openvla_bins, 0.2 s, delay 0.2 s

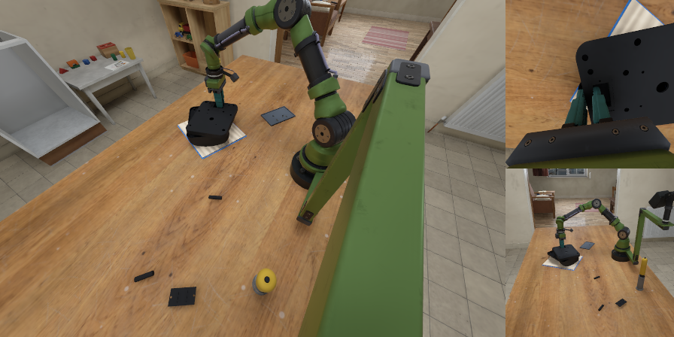R -150 -303 780, 0 59 81, -20 79 -57, 16. Camera 537, 0 -59 -81

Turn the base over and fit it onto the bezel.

126 122 120 128 127 126 1
